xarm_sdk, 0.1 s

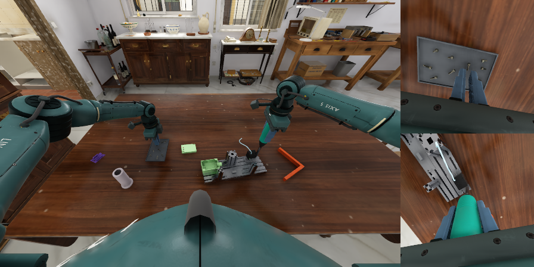R 497 -275 171, 0 0 -100, 100 -9 0, 37. L 579 229 37, 0 0 -100, 100 0 0, 8. Base. Head 0 45. Camera 110 0 570, 71 0 -71, 0 -100 0
right.set_servo_cartesian([496.8, -275.5, 171.5, -180.0, -0.2, 84.6])
right.set_gripper_position(282)
left.set_servo_cartesian([579.0, 228.8, 36.9, -179.9, 0.0, 89.8])
left.set_gripper_position(63)
base.move(0.0, 0.0, 0.0)
head.move(0.0, 45.1)

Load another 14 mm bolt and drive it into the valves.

right.set_servo_cartesian([496.1, -275.5, 184.0, -180.1, -0.3, 84.6])
right.set_gripper_position(3)
left.set_servo_cartesian([578.9, 228.1, 23.9, -179.9, 0.0, 89.8])
left.set_gripper_position(70)
